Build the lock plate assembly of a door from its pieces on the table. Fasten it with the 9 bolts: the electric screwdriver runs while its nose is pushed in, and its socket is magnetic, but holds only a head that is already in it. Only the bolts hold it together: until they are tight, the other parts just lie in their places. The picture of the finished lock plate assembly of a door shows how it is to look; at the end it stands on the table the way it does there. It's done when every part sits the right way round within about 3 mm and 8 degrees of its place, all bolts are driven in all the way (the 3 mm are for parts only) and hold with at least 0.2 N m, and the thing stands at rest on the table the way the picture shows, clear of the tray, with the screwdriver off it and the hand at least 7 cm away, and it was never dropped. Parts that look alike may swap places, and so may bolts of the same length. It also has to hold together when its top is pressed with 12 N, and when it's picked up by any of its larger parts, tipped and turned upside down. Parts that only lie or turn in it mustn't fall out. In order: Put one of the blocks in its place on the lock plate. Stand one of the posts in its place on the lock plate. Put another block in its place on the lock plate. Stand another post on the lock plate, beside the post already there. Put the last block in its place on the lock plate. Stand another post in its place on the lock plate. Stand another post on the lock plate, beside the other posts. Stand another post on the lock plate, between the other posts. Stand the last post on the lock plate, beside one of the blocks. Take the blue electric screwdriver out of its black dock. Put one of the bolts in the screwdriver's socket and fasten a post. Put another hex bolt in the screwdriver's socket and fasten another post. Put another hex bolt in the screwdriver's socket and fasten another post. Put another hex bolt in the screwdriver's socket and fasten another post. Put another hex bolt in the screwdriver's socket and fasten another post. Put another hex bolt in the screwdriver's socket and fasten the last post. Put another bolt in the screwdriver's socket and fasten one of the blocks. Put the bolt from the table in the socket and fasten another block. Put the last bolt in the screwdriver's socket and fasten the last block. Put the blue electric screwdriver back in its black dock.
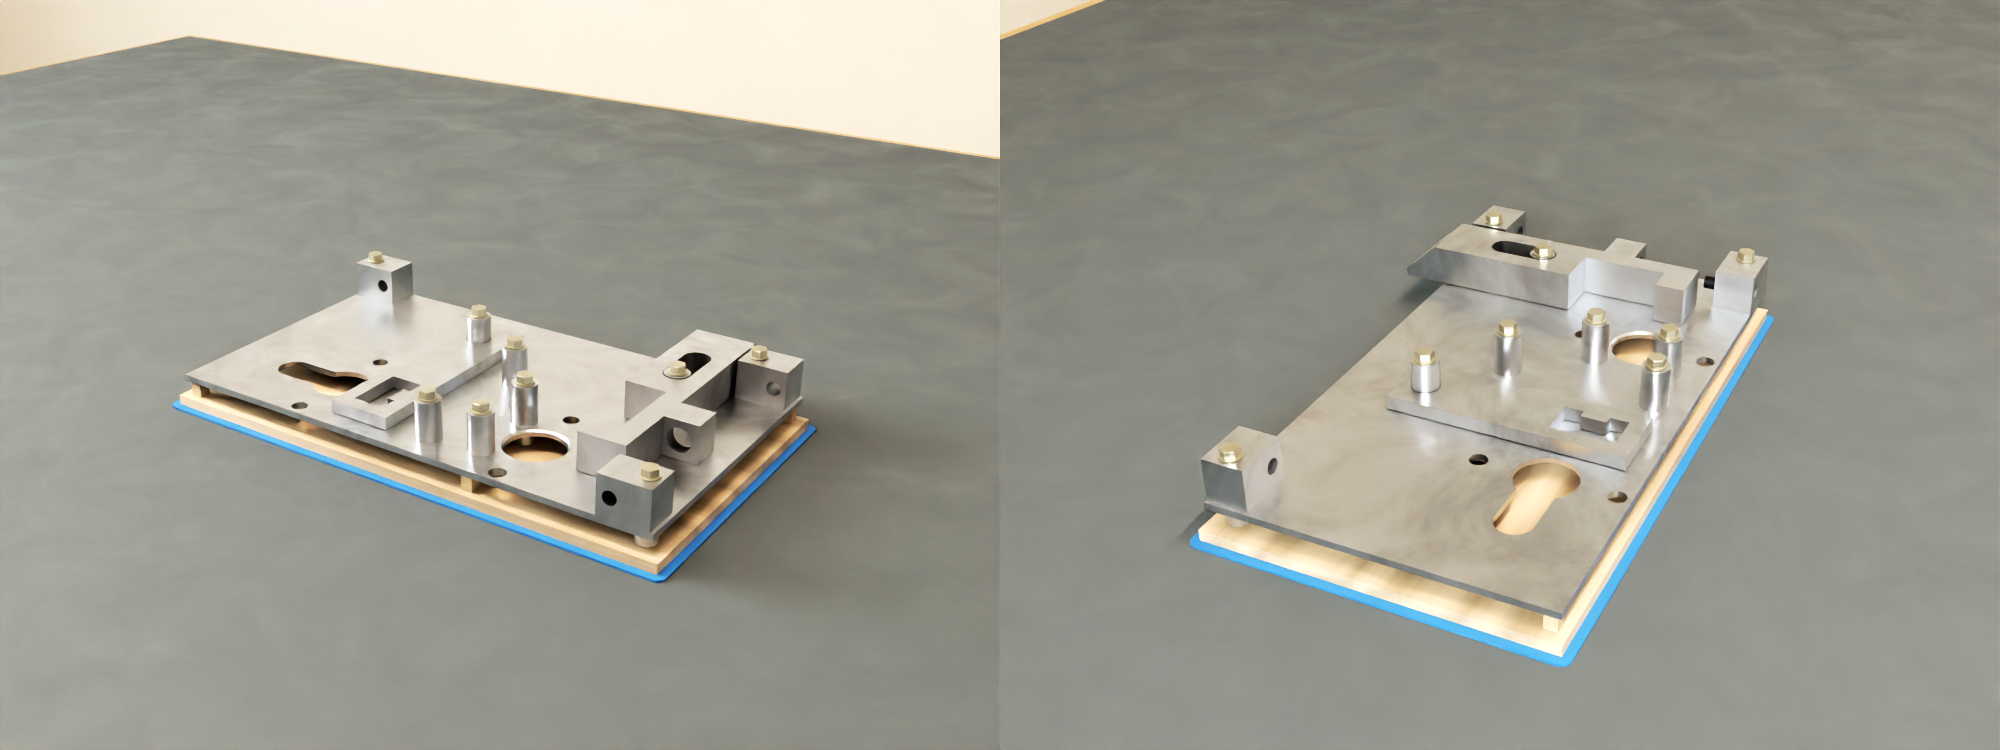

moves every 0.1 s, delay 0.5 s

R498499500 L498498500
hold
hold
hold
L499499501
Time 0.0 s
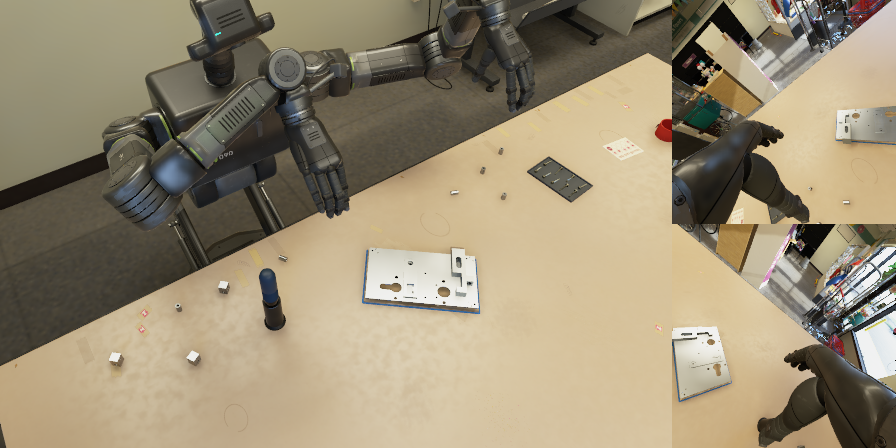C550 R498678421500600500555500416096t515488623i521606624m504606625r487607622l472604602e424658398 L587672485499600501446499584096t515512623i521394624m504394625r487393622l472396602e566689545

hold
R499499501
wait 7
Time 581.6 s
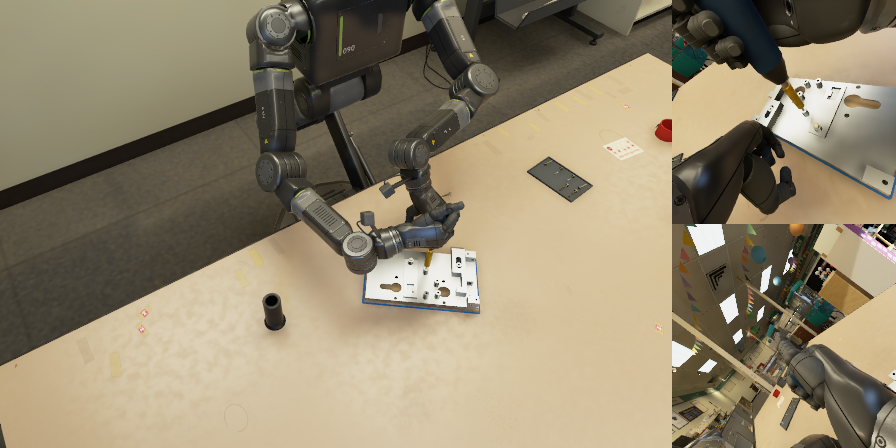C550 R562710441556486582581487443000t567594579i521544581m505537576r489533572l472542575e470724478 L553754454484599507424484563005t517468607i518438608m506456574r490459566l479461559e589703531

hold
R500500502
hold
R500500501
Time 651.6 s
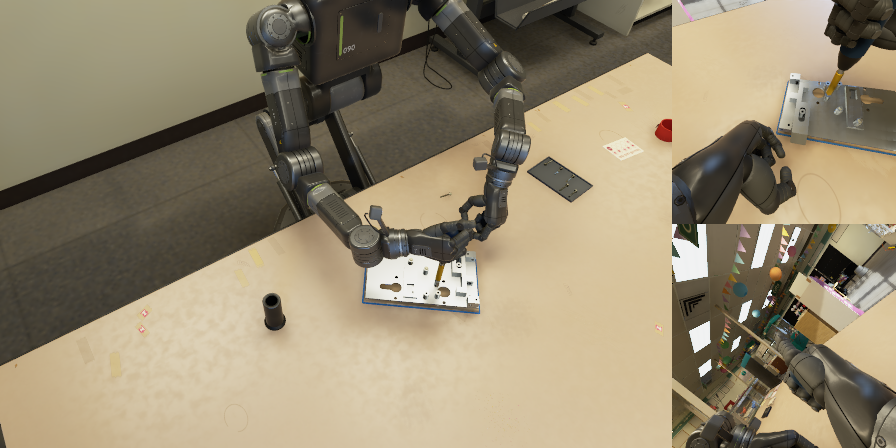C550 R572712430580487559557485419000t567594579i522540578m505536574r489531570l472541575e480730488 L581751458445583514463461584005t518468606i518438608m506456574r490459566l478461560e611707550

R499503500
R499503500
hold
R499503501
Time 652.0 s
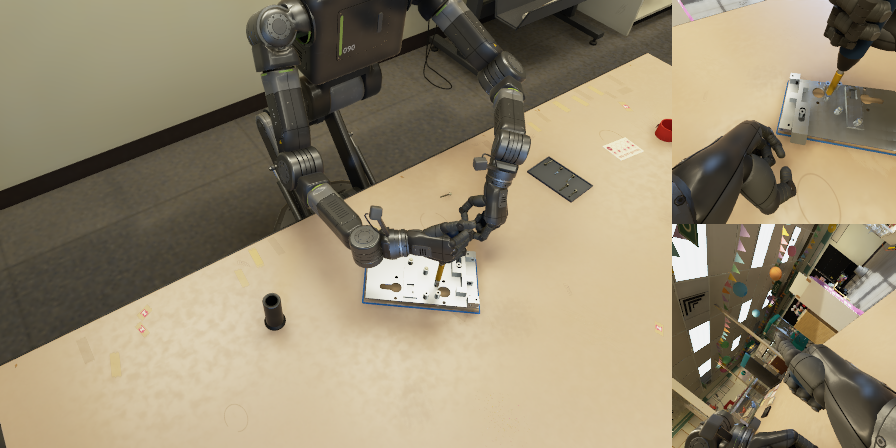C550 R572712430580488559557485419000t567594579i522540578m505536574r489531570l472541575e480731488 L581751458445583514463461584005t518468606i518438608m506456574r490459566l478461560e611707550

hold
R499503501
R499503500
R499504500
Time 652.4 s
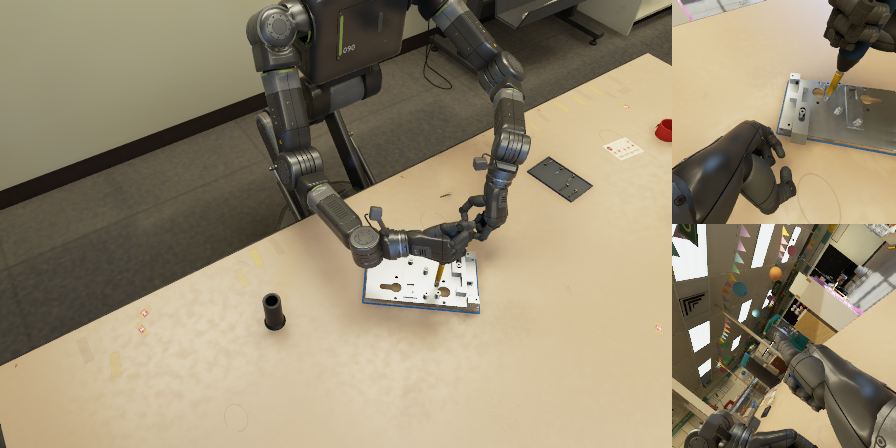C550 R572712430580488559557485419000t567594579i522540578m505536574r489531570l472541575e480730488 L581751458445583514463461584005t518468606i518438608m506456574r490459566l478461560e611707550

hold
hold
hold
hold
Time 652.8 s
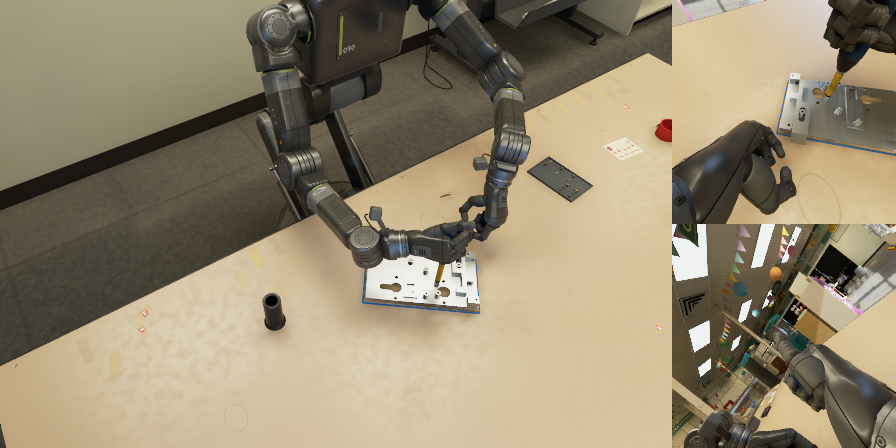C550 R572713430580488559557485419000t567594579i522540578m505536574r489531570l472541575e480731488 L581751458445583514463461584005t518468606i518438608m506456574r490459566l478461560e611707550

R499504501
hold
hold
hold
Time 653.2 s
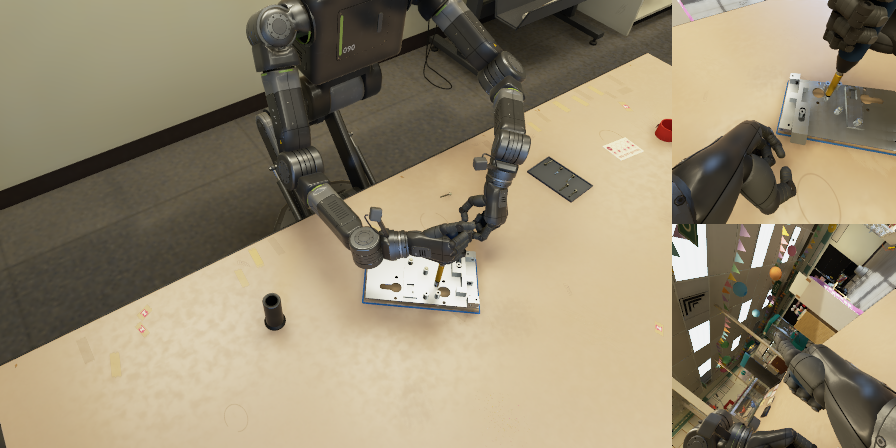C550 R572713430580488559557485419000t567594579i522540578m505536574r489531570l472541575e480731488 L581751458445583514463461584005t518468606i518438608m506456574r490459566l478461560e611707550

R500503500
R500504500
hold
hold
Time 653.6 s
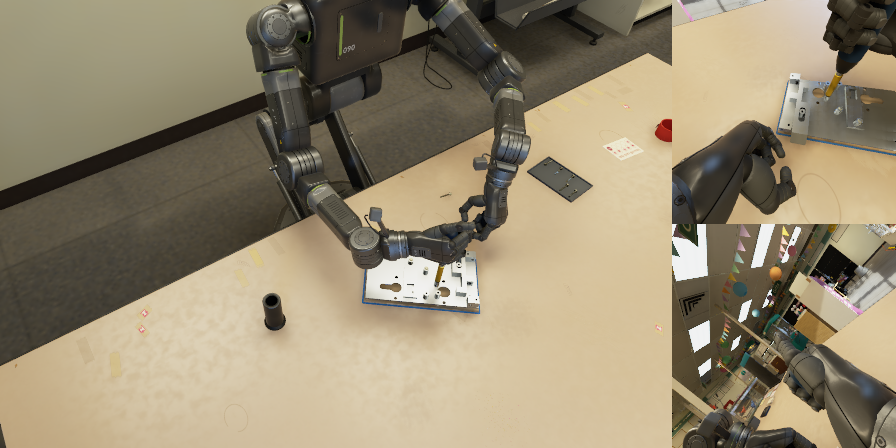C550 R572713430580488559557485419000t567594579i522540578m505536574r489531570l472541575e480731488 L581751458445583514463461584005t518468606i518438608m506456574r490459566l478461560e611707550

hold
hold
R499504501
hold
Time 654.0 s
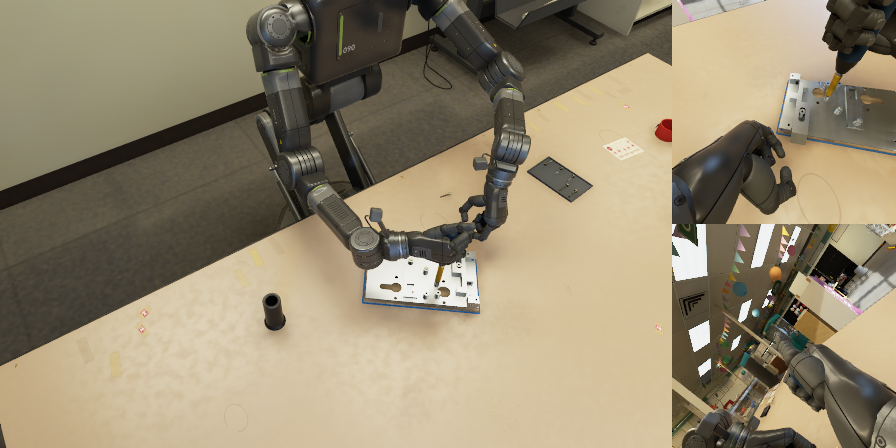C550 R572713430580488559557485419000t567594579i522540578m505536574r489531570l472541575e481730488 L581751458445583514463461584005t518468606i518438608m506456574r490459566l478461560e611707550

hold
R499503500
Ri500500494m500501494r500501495l500500497
hold
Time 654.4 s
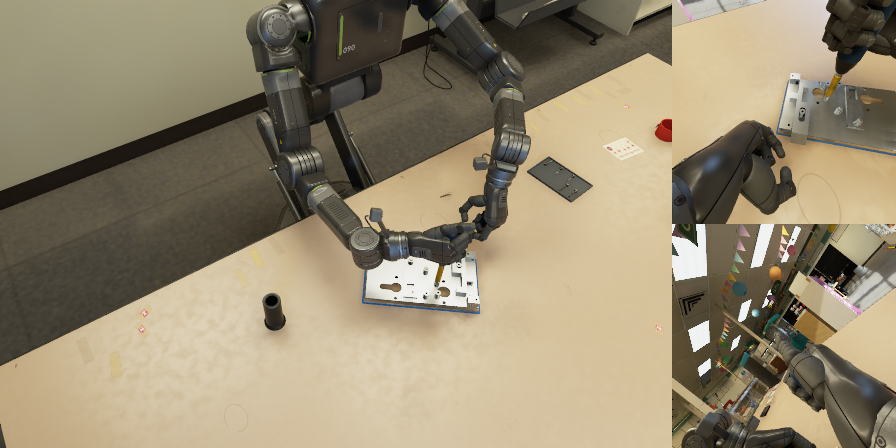C550 R572714430580488559557485419000t567594579i522540578m505536574r489531570l472541575e481731488 L581751458445583514463461584005t518468606i518438608m506456574r490459566l478461560e611707550

hold
hold
Re525503514
R499502501
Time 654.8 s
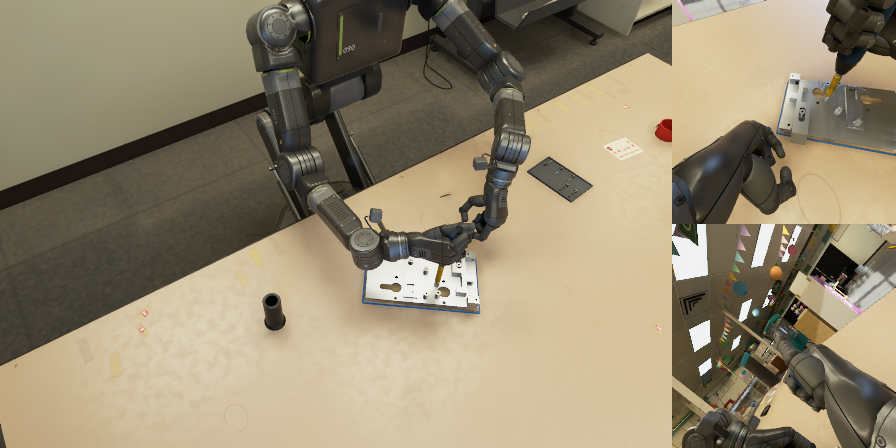C550 R572714430580488559557485420000t567594579i521540578m505535574r489531570l472540575e481730488 L581751458445583514463461584005t518468606i518438608m506456574r490459566l478461560e611707550

R500500501
R499497501
R499495501
R499493501e495500498
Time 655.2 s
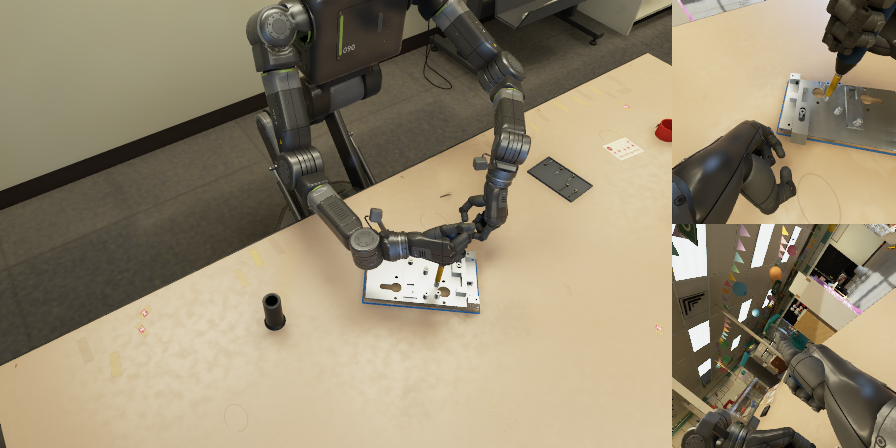C550 R572713430580488559557485419000t567594579i521540578m505535574r489531570l472540575e484731490 L581751458445583514463461584005t518468606i518438608m506456574r490459566l478461560e611707550

R499490501
R499488502e493499496
hold
hold
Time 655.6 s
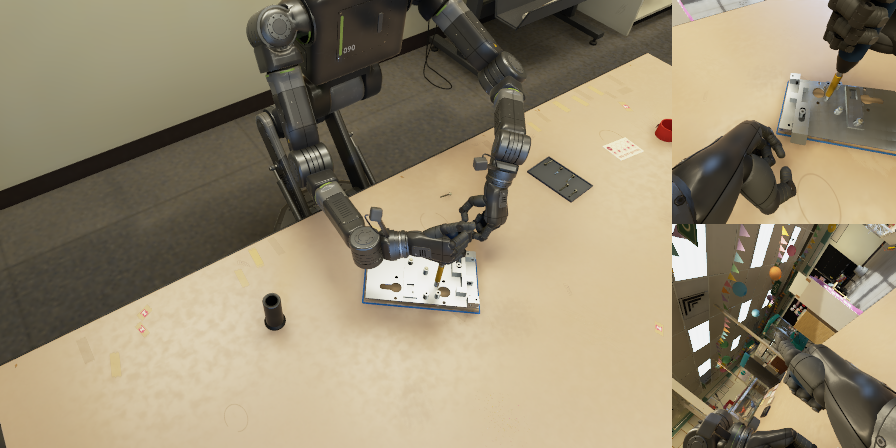C550 R572713430580488559557486419000t567594579i521540578m505535574r489531570l472540575e487731491 L581751458445583514463461584005t518468606i518438608m506456574r490459566l478461560e611707550

hold
hold
hold
hold
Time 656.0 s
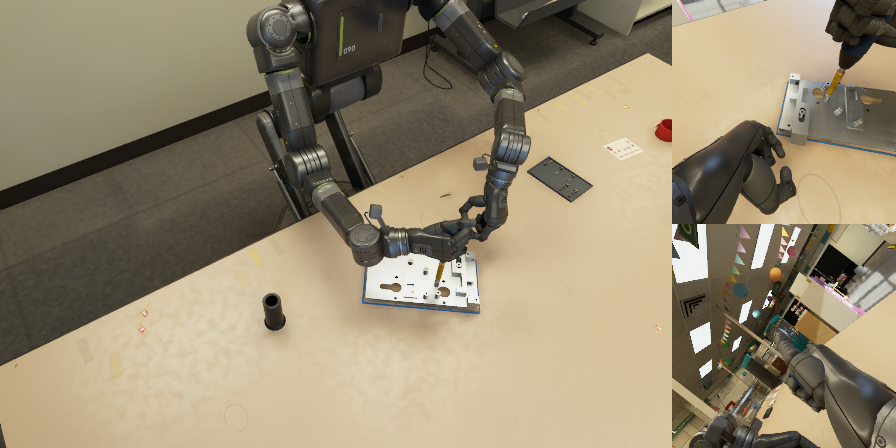C550 R572710430580487559557486419000t567594579i521540578m505535574r489531570l472540575e485731490 L581751458445583514463461584005t518468606i518438608m506456574r490459566l478461560e611707550

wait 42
R499496504499499500500 L502498503500500499500
R500492510499498499500e493501498 L508498509500501499500
R501487517499496498500e487502498 L515498516499502498500
R501483525499495497500r500501494e484503498 L521499522499502498500
R500479532498492495500e483502498 L525498526499502497500
R500477539498489493500e483501497 L529497531499503497500
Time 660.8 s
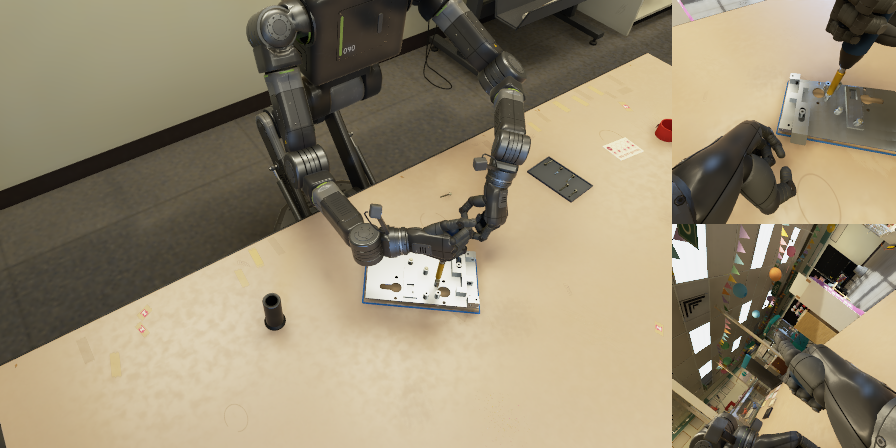C550 R572710430580487559557486419000t567594579i521540578m505535574r489531570l472540575e484731490 L581751458445583514463461584005t518468606i518438608m506456574r490459566l478461560e611707550

R498478541498487492500 L532497534498504496500
R495482540498485491500e499502503 L534497535498504495500
R493485537499483490500e500500500 L534498535498504495500
R492488533500483489500e503498499 L534499535498504494500
